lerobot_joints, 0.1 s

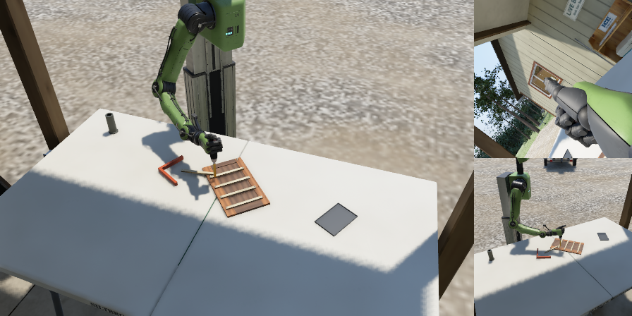R joints -9 29 88 24 119, 527 -281 222, 66 74 13, 73 -67 11, 0, tips 65 95 80, 23 35 61, 5 31 57, -11 29 55. Torso joints 764. Base. Camera 1587 -925 1197, -64 41 -65, 55 84 -1
{"j1.pos": -9.3, "j2.pos": 29.2, "j3.pos": 88.3, "j4.pos": 23.6, "j5.pos": 118.7, "grip.pos": 0, "thumb_x.pos": 65.0, "thumb_y.pos": 95.2, "thumb_z.pos": 79.7, "index_x.pos": 22.9, "index_y.pos": 35.2, "index_z.pos": 61.2, "middle_x.pos": 5.2, "middle_y.pos": 31.1, "middle_z.pos": 57.5, "ring_x.pos": -11.2, "ring_y.pos": 29.2, "ring_z.pos": 54.5, "t1.pos": 763.5, "forward.pos": 0.0, "left.pos": 0.0, "turn_left.pos": 0.0}

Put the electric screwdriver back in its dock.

{"j1.pos": -9.6, "j2.pos": 29.5, "j3.pos": 88.9, "j4.pos": 22.9, "j5.pos": 118.5, "grip.pos": 0, "thumb_x.pos": 64.5, "thumb_y.pos": 95.4, "thumb_z.pos": 79.8, "index_x.pos": 21.7, "index_y.pos": 38.6, "index_z.pos": 60.0, "middle_x.pos": 5.3, "middle_y.pos": 36.1, "middle_z.pos": 55.6, "ring_x.pos": -11.4, "ring_y.pos": 32.3, "ring_z.pos": 51.3, "t1.pos": 763.6, "forward.pos": 0.0, "left.pos": 0.0, "turn_left.pos": 0.0}
